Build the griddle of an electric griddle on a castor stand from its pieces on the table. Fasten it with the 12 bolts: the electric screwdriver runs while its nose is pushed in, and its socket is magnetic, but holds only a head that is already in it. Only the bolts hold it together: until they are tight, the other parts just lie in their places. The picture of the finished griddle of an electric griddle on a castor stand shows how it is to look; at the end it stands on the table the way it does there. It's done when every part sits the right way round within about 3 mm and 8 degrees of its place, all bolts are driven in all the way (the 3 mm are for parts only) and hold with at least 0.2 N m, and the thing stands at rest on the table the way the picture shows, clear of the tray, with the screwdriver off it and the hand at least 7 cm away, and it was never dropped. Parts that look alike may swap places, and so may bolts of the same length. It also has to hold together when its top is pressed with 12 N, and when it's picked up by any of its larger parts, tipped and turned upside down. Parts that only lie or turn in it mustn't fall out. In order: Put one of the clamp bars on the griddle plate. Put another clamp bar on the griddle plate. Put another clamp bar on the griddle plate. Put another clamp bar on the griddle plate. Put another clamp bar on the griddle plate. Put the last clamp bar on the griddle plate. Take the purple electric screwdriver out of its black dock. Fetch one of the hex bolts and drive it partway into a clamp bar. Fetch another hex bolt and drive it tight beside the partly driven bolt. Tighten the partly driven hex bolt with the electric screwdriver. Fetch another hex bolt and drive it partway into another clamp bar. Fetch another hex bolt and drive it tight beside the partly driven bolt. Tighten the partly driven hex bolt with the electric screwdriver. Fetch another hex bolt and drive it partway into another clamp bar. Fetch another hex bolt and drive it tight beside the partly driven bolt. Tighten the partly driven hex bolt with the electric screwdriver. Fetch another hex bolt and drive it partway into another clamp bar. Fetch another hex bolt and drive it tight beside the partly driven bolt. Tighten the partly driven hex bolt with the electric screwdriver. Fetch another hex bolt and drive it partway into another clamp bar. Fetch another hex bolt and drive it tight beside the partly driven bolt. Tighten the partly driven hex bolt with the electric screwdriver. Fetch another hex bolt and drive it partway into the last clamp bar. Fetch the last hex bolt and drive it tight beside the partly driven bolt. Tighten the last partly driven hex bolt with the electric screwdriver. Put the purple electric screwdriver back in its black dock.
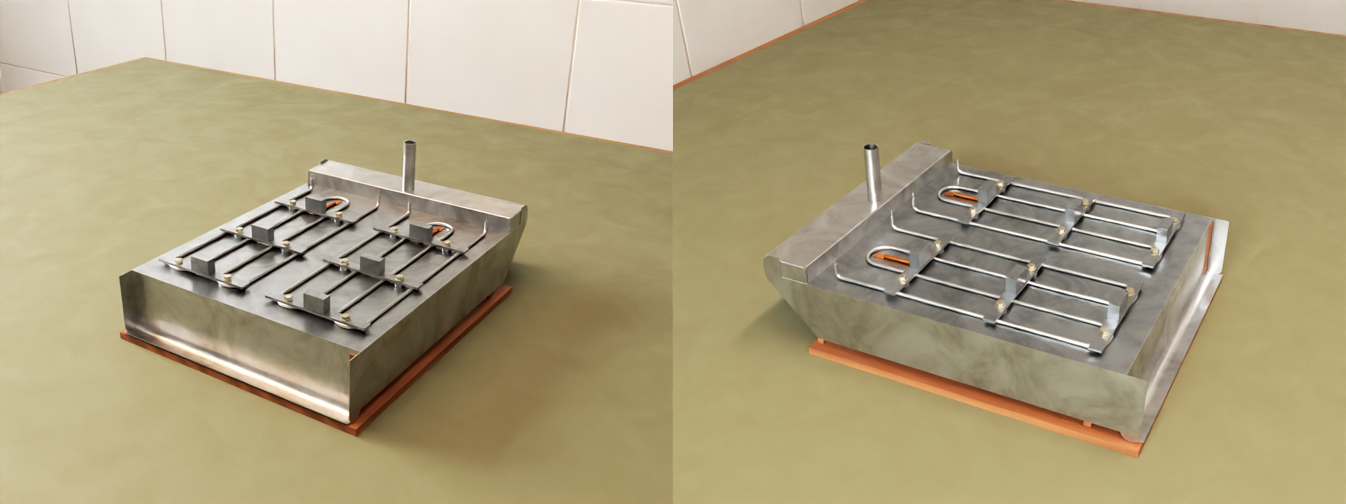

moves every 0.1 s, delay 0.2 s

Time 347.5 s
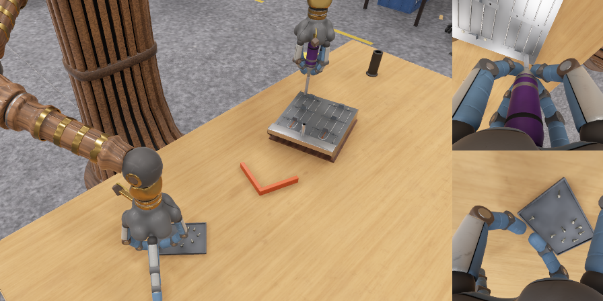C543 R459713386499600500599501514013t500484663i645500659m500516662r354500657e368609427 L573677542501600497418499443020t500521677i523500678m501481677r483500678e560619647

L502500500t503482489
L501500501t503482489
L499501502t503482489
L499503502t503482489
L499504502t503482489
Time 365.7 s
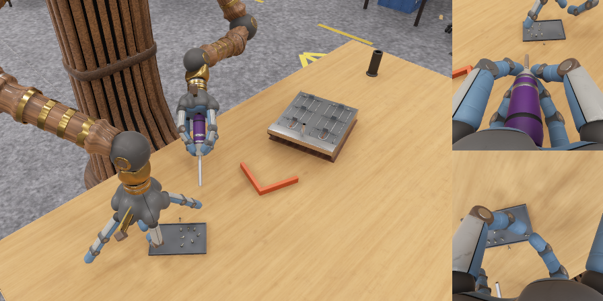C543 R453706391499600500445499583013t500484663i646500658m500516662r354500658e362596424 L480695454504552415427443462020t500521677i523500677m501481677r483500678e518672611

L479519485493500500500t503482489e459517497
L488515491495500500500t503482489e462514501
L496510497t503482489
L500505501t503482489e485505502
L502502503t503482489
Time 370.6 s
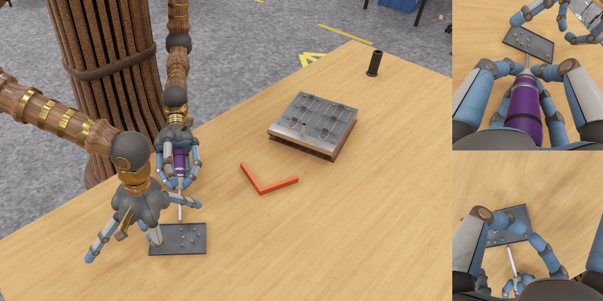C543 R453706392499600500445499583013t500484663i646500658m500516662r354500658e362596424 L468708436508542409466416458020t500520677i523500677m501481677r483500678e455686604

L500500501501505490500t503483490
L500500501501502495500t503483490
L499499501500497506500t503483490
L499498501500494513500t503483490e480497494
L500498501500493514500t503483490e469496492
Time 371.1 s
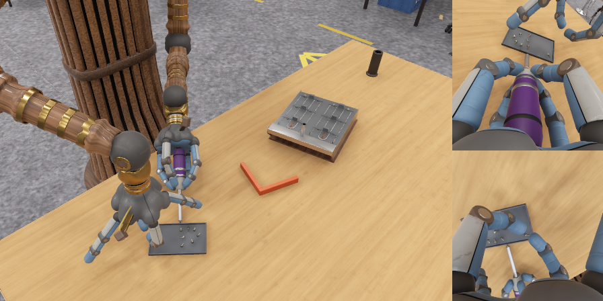C543 R453706392499600500445499583013t500484663i646500658m500516662r354500658e362596424 L468708436508542410460418459020t500520677i523500677m501481677r483500678e454686604

L499499501500497506500t503483490e473496493
L499500502500503494500t503483490e487498497
L499500503500504492500t503483490
L499499504t503483490e493499499
L499496505t503483490
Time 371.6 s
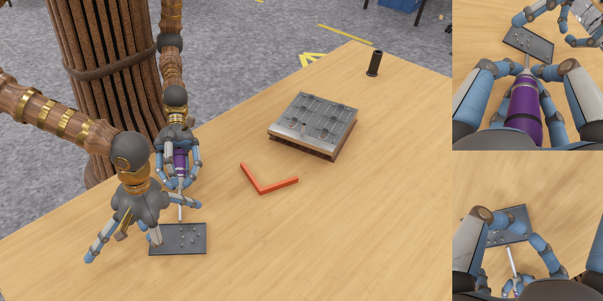C543 R453706392499600500445499583013t500484663i646500658m500516662r354500658e362596424 L468708436508542410468415458020t500520677i523500677m501481677r483500678e446685603

L498494507t503483490e491499501
L499493509501500499500t503483490e490499503
L498494511t503483490e490499505
L499494512t503483490e490498505
L499495512t503483490m503524484e488498505
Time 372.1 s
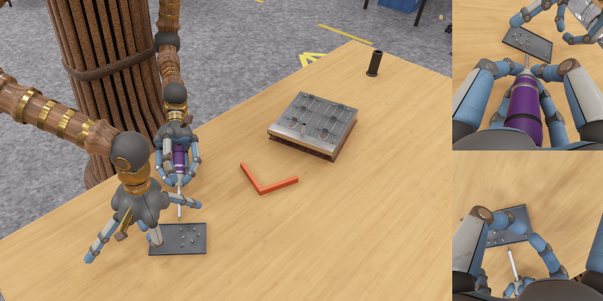C543 R453706391499600500445499583013t500484663i646500658m500516662r354500658e362596424 L467707438508542410466416458020t500520677i523500677m501481677r483500678e443685604

L500497510t503483490i466501477
L500498507t503483490
Lt503483490
Lt503483490
Lt503483490i466502477
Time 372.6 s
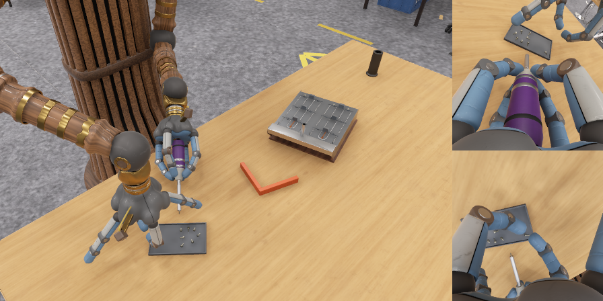C543 R453706392499600500445499583013t500484663i646500658m500516662r354500658e362596424 L467705442508542410466416458020t500520677i522500677m501481677r483500678e438685608

Lt503483490
Lt503483490
Lt503483490
Lt503483490r519498489
Lt503483490
Lt503483490
Lt503483490
Lt503483490
Lt503483490
Lt503483490
Lt503483490
Lt503483490
Lt503483490r519499489
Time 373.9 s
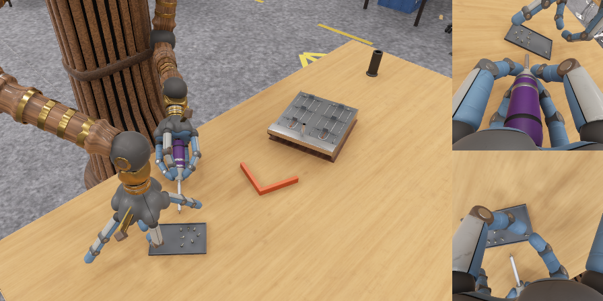C543 R453706392499600500445499583013t500484663i646500658m500516662r354500658e362596424 L467705442508542410466416458020t500520677i522500677m501481677r483500678e438684608

Lt503483490
Lt503483490
Lt503483490
Lt503483490
Lt503483490
Lt503483490
Lt503483490
Lt503483490
Lt503483490
Lt503483490
Lt503483490
Lt503483490
Lt503483490
Lt503483490
Lt503483490m502525484
Lt503483490
Lt503483490
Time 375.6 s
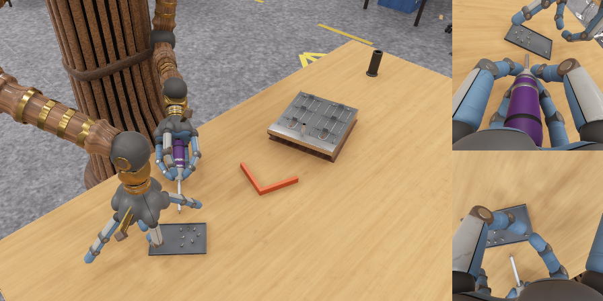C543 R453706392499600500445499583013t500484663i646500658m500516662r354500658e362596424 L467705442508542410466416458020t500520677i522500677m501481677r483500678e438684608

Lt503483490
Lt503483490
Lt503483490
Lt503483490
Lt503483490
Lt503483490
Lt503483490
Lt503483490
Lt503483490
Lt503483490
Lt503483490
Lt503483490
Lt503483490
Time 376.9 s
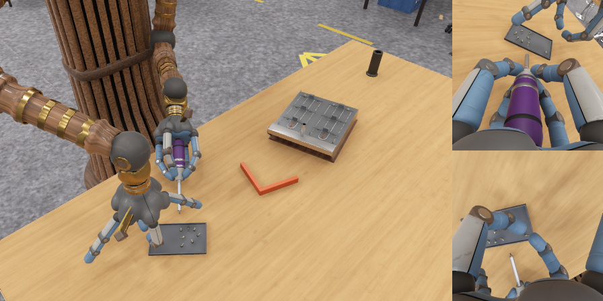C543 R453706392499600500445499583013t500484663i646500658m500516662r354500658e362596424 L467705442508542410466416458020t500520677i522500677m501481677r483500678e438684608

Lt503483490
Lt503483490
Lt503483490r519498488
Lt503483490
Lt503483490
Lt503484490
Lt503484490
Lt503483490
R501499501500499500500 L501497503t503483490
R507501502 L504495506501500500500t503484490
R514503503500499500500 L509491510503501499500t503484490m503525483
R524505503499497500500 L516486515505502498500t503484490
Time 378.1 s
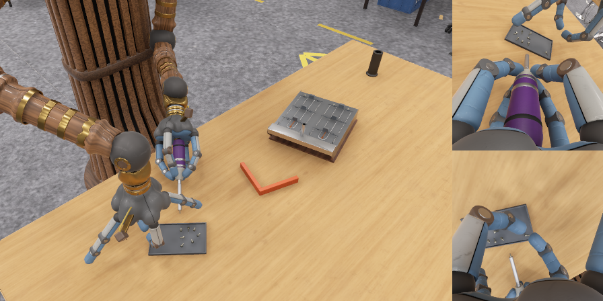C543 R453706391499600500444499583013t500484663i646500658m500516662r354500658e363596424 L467705443508543410466416457020t500520677i522500677m501481677r483500678e438684608

R532507504499496500500 L523482519506502497500t503484490
R538509506500496500500e539509502 L527479524508502497500t503484490
R537509506500496500500 L531477527509502497500t503484490
R527506505499497500500 L534477528510503497500t503484490
R515502504499498499500 L535479528510503496500t503484490
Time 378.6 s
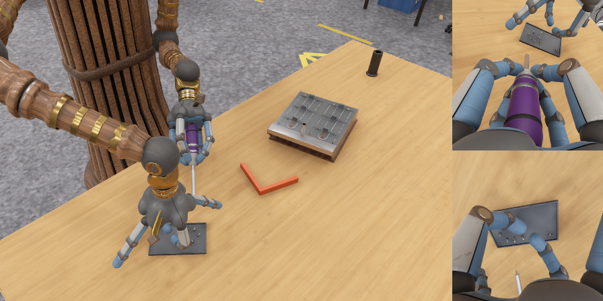C543 R469711393499600501439499579013t500484663i646500658m500516662r354500658e377600424 L478697452508552415461423450020t500520677i522500677m501481677r483500678e441685609

R506500502 L535480528510503496500t503484490
L535479529511504496500t503484490
L538479531512504496500t503484490
R500498501 L539480532511504497500t503484490
L536482530511504497500t503484490
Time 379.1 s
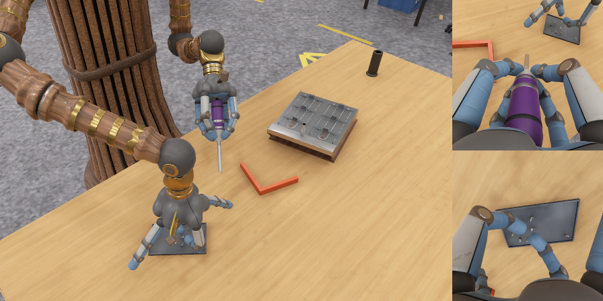C543 R475713394499600500437499578013t500484663i646500658m500516662r354500658e384602425 L497687467507566425452436440020t500520677i522500677m501481677r483500678e457687607

L534484529511505497500t503484490
L535483529511505497500t503484490
L536483529511505498500t503484490e559485501
L536485528511504498500t503484490
L536487529511504498500t503484490e551483503
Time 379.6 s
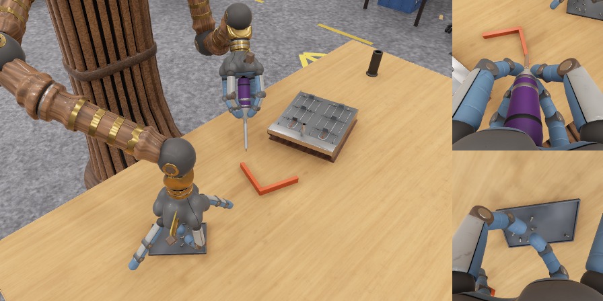C543 R475713394500600500437500578013t500484663i646500658m500516662r354500658e384602425 L517679483506579438443452433020t500520677i522500677m501481677r483500678e484685607

L536488529511505498500t503484490
L537488529511506498500t503483490m502525483
L537489530511506498500t503484490e544480505
L537489531511505498500t503484490e544478509
L536491530511505499500t503484490e550472516
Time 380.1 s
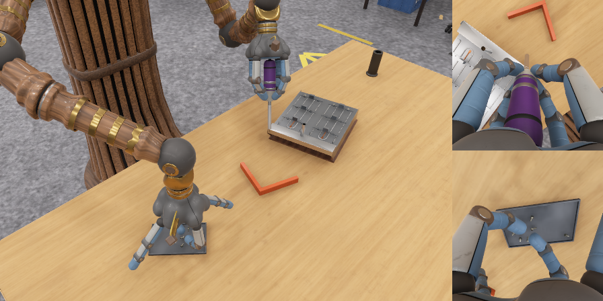C543 R475713394500600500437500578013t500484663i646500658m500516662r354500658e384601425 L536673498505589454435468431020t500520677i522500677m501481677r483500678e508677608

L536493529510505499500t503483490e556464525
L537494530510505499500t503483490e558456531
L537494531511506500500t503483490e556449533
L537494531511506500500t503484490e550448530
L537495531511506500500t503483490e538456523
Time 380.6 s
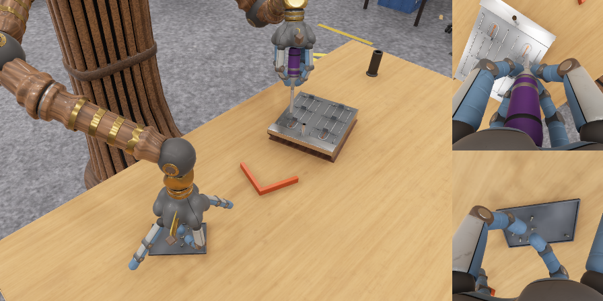C543 R475712394500600500437500578013t500484663i646500658m500516662r354500658e384602425 L556670513504596471427483433020t500520677i522500677m501481677r483500678e534661619

L535497530510505500500t503483490e531458520
L533498528509505501500t503483490i467501478e530454521
L533501527509505501500t503483490e528451520
L530503524508505500500t503483490e524453516
L521504518506503500500t503483490i466502477e517462511
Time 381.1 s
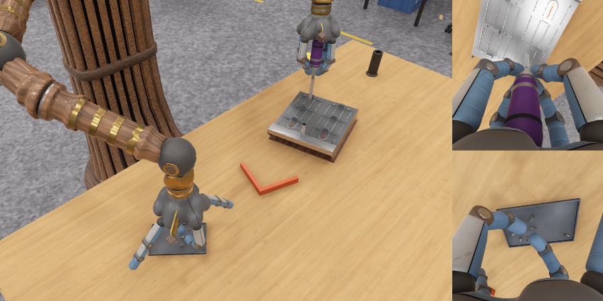C543 R476712394499600500437500578013t500484663i646500658m500516662r354500658e384601425 L575670530501599489421495440020t500520677i522500677m501481677r483500678e554636633

L512504512504502500500t503483490e511473506
L505503506t503483490
L501502501t503483490i467501478
Lt503483490
Lt503483490
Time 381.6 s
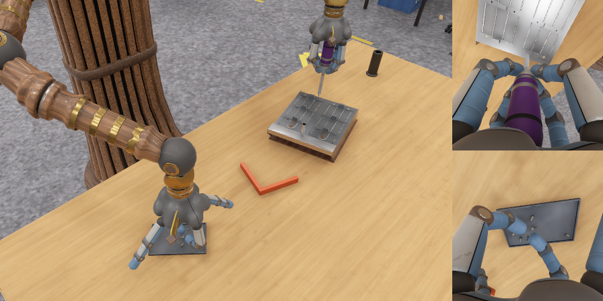C543 R476712394499600500437500578013t500484663i646500658m500516662r354500658e384601425 L584673537501600498418499443020t500520677i522500677m501481677r483500678e562619639

Lt503483490
Lt503483490
Lt503483490
Lt503483490
Lt503483490
Lt503483490
Lt503483490
Lt503483490
L499499501t503483490
L499501500t503483490
L499502499t503483490e502499496
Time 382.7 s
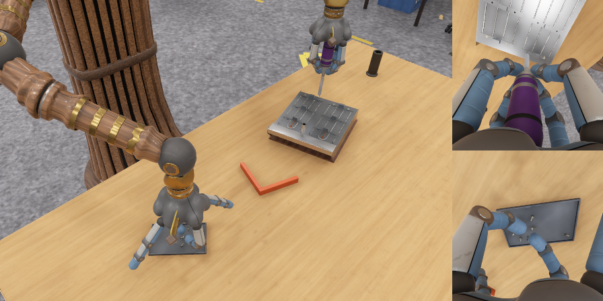C543 R476712394499600500437500578013t500484663i646500658m500516662r354500658e384601425 L584673536501600498418499443020t500520677i522500677m501481677r483500677e562619639

L499503499t503483490
L500502499t503483490
L499501499t503483490
L498501500t503483490
Lt503483490
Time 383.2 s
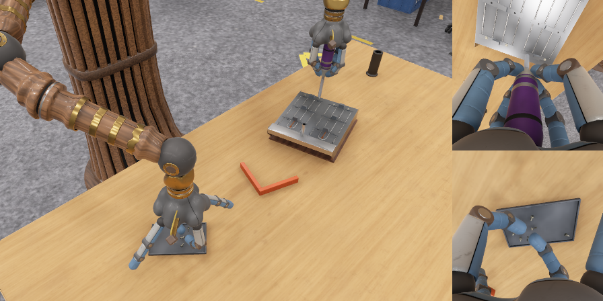C543 R476712394499600500437500578013t500484663i646500658m500516662r354500658e384601425 L585675536501600498418499443020t500520677i522500677m501481677r483500677e562620639

L499499501t503483490
L499499501t503483490
Lt503483490
Lt503483490
L498498500t503483490
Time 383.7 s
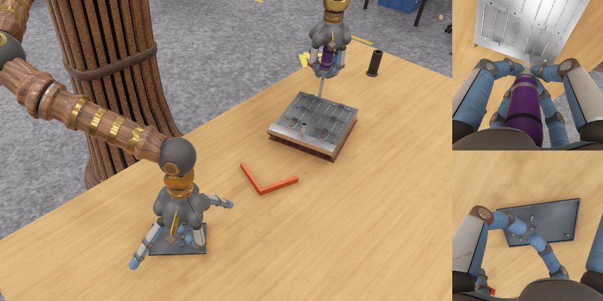C543 R476712394499600500437500578013t500484663i646500658m500516662r354500658e384601425 L585677536501600498418499443020t500520677i522500677m501481677r483500677e562620639

Lt503483490
L500498500t503483490
Lt503483490
L500498501t503483490
L499498502t503483490
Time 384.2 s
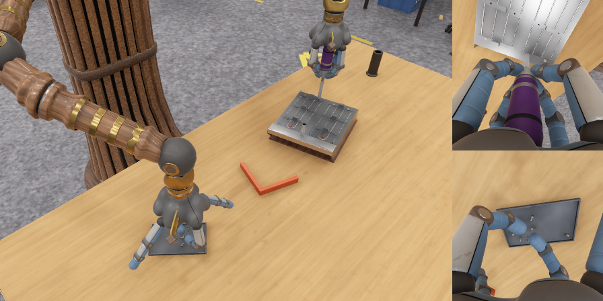C543 R476712394499600500437500578013t500484663i646500658m500516662r354500658e384601425 L585677536501600498418499443020t500520677i522500677m501481677r483500677e562620639

Lt503483490
L498499500t503483490i467502478
Lt503483490
L498500500t503483490
L499500500t503483490
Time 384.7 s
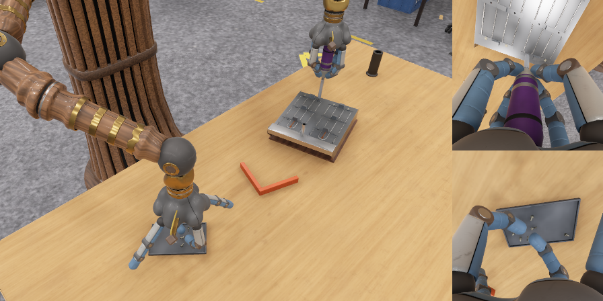C543 R476712394499600500437500578013t500484663i646500658m500516662r354500658e384601425 L585677536501600498418499443020t500520677i522500677m501481677r483500677e562620639

Lt503483490
Lt503483490
Lt503483490
Lt503483490
Lt503483490
Lt503483490
Lt503483490
L499499501t503483490
L500498501t503483490r519499489
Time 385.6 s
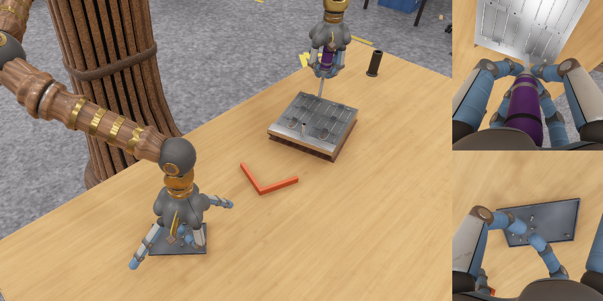C543 R476712394499600500437500578013t500484663i646500658m500516662r354500658e384602425 L585677536501600498418500443020t500520677i522500677m501481677r483500677e562620639

L501498501t503483490
L499497502t503483490
Lt503483490
L498498501t503483490
L497498499t503483490
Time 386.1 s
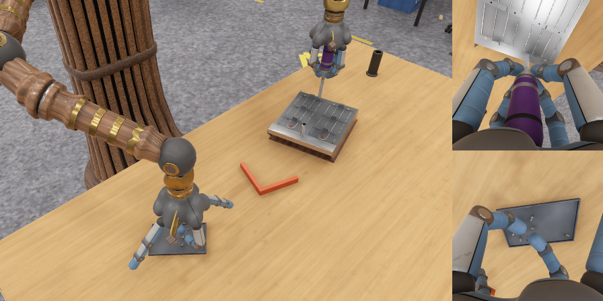C543 R475712394499600500437500578013t500484663i646500658m500516662r354500658e384601425 L585676536501600498418499443020t500520677i522500677m501481677r483500678e562620639

L498499498t503483490
L499499498t503483490
L500498500t503483490
L501497501t503483490
Lt503483490
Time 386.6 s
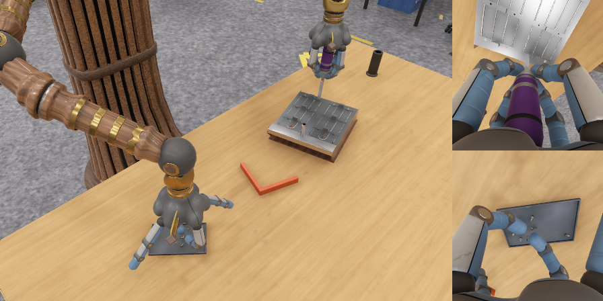C543 R476712394499600500437500578013t500484663i646500658m500516662r354500658e384601425 L584677535501600498418499443020t500520677i522500677m501481677r483501678e562621638

L499498502t503483490
Lt503483490
L498498501t503483490
Lt503483490
L498499500t503483490
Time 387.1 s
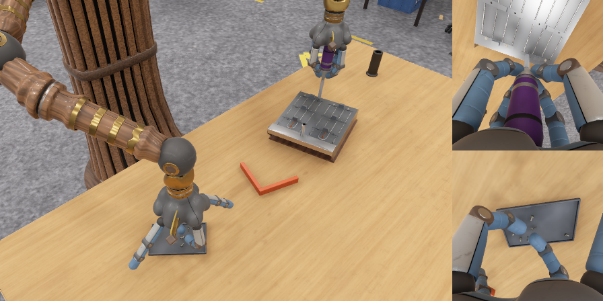C543 R476712394499600500437500578013t500484663i646500658m500516662r354500658e384601425 L585676536501600498418499443020t500521677i522500677m501481677r483501678e562621639

Lt503483490
Lt503483490
L499499500t503483490
Lt503483490
Lt503483490
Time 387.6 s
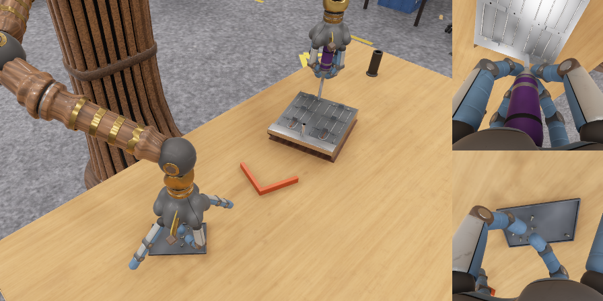C543 R476712394499600500437500578013t500484663i646500658m500516662r354500658e384601425 L585677536501600498418499443020t500520677i522500677m501481677r483501678e561621639

Lt503483489
Lt503483489
Lt503483490
Lt503483490r519498488
Lt503483490
Lt503483490
L498499500t503483490
L498500500t503483490
Lt503483490
Lt503483490
Lt503483490
L499499500t503483490
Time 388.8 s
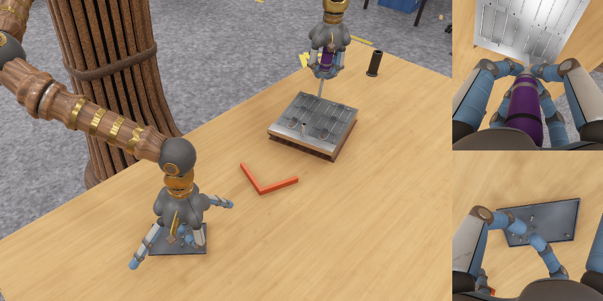C543 R476712394499600500437500578013t500484663i646500658m500516662r354500658e384601425 L584677536501600498418499443020t500521677i522500677m501481677r483500677e561621639

L499499499t503483490
Lt503483490
L501499500t503483490
L501499502t503483490e501497500
L500499503t503483490
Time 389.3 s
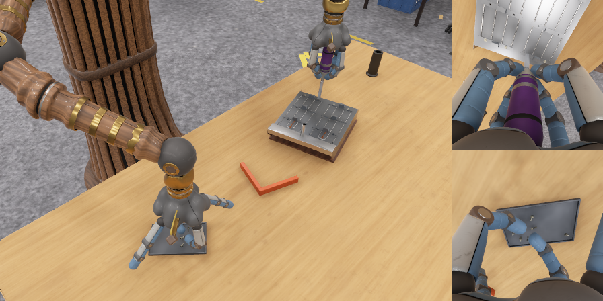C543 R476712394499600500437500578013t500484663i646500658m500516662r354500658e384601425 L584677535501600498418499443020t500521677i522500677m501481677r483500677e561621638

L498499503t503483490
L497499501t503483490i468502479
L498499499t503483490
Lt503483490
L500499499t503483490i467502478
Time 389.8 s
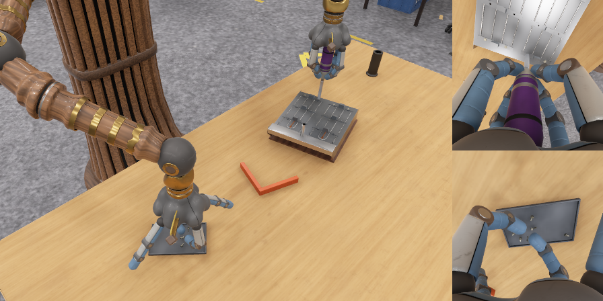C543 R475712394499600500437500578013t500484663i646500658m500516662r354500658e384601425 L584677536501600497418499443020t500521677i522501677m501481676r483500677e561621639

L501499500t503483490
L500500502t503483490
L499501502t503483490
L498502502t503483490i468501479r519498489
L498503501t503483490
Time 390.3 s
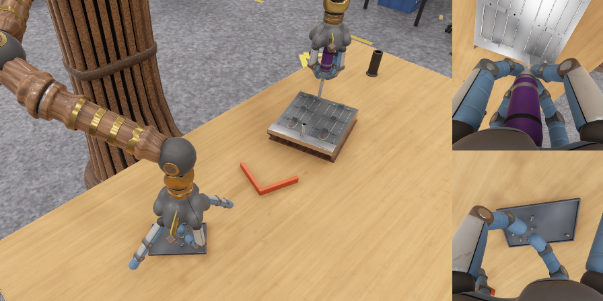C543 R476712394499600500437500578013t500484663i646500658m500516662r354500658e384601425 L585677535501600498418499443020t500521677i522501677m501482676r483501677e562621638

L498504500t503483490
L499503500t503483490i467502478
Lt503483490
L500502501t503483490
L500503502t503483490
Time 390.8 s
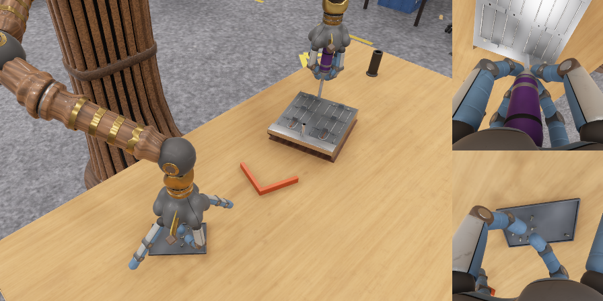C543 R475712394500600500437500578013t500484663i646500658m500516662r354500658e384601425 L584678535501600497418499443020t500520677i522500677m501481676r483500677e561621639

L499502502t503483490
Lt503483490
L499502501t503483490i468501479
Lt503483490
Lt503483490i467501478
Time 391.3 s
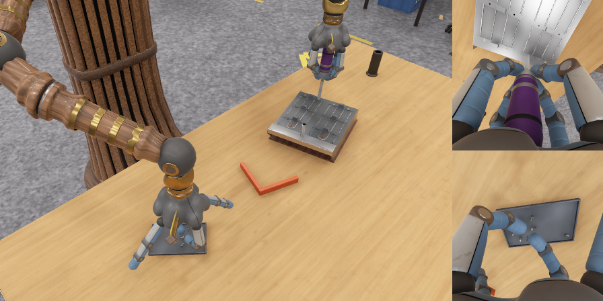C543 R475712394499600500437500578013t500484663i646500658m500516662r354500658e384601425 L584678535501600497418499443020t500521677i522501677m501482676r483501677e561621639

L499503501t503483490
Lt503483490
Lt503483490
Lt503483490
Lt503483490
